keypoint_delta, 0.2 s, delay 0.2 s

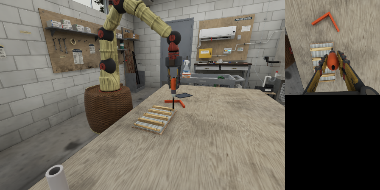R 194 190 804, 4 100 0, 87 -3 -49, 33. Base. Camera 1141, -1 29 96, 100 3 0

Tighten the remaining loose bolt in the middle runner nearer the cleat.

R441505498560500496542484505 B500500500
